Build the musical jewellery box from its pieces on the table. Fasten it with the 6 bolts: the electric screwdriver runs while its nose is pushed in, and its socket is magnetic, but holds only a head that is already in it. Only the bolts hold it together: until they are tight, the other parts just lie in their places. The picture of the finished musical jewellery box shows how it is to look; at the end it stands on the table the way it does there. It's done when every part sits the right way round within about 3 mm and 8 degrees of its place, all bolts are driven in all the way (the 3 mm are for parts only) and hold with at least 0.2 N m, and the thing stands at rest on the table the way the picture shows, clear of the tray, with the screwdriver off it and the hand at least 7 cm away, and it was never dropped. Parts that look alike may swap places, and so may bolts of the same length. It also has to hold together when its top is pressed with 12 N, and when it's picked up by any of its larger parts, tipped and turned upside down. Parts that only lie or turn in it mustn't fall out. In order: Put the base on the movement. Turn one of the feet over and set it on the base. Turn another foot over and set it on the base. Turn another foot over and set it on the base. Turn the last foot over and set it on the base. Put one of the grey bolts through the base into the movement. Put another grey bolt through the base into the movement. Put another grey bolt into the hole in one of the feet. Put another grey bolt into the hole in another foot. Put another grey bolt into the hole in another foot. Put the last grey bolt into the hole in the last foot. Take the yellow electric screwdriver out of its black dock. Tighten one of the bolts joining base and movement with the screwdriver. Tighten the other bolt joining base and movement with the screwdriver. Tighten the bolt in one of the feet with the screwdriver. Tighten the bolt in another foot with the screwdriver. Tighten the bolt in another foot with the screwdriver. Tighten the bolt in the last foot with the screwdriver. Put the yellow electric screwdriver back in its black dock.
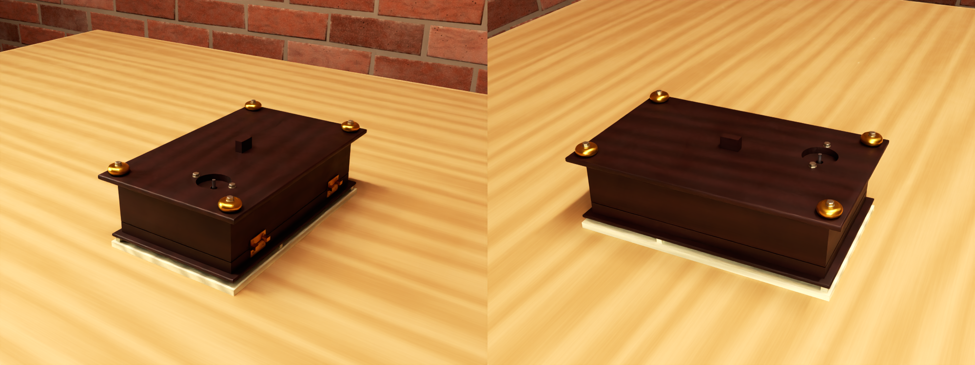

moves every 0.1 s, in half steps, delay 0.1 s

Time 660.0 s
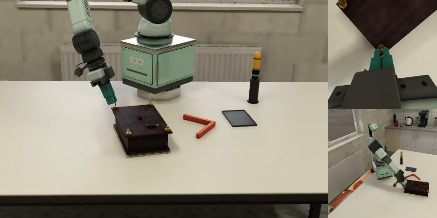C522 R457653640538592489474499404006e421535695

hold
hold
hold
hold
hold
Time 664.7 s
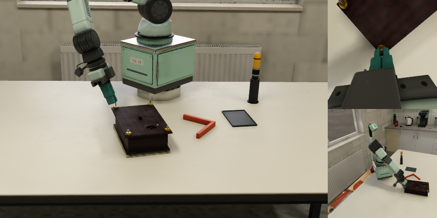C522 R457653640538592489474500404006e421534695

hold
hold
hold
hold
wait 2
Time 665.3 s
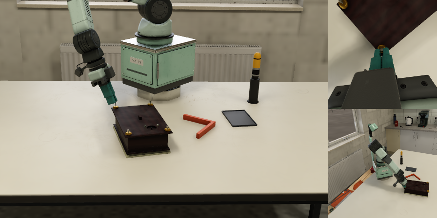C522 R457653640538592489474500404006e421534695

hold
hold
hold
hold
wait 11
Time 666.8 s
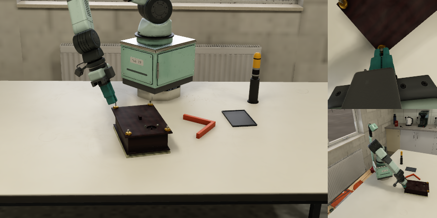C522 R457653640538592489474500404006e421534695

hold
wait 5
R500498500
hold
hold
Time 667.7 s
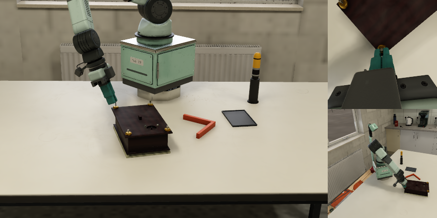C522 R457653640538592489474500404006e421534695

R498502499
hold
R500502500
R499502502
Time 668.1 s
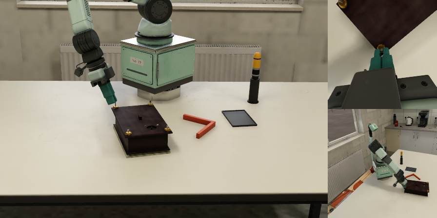C522 R457653640538592489474500404006e421534695

R499504502
hold
R500500500
hold
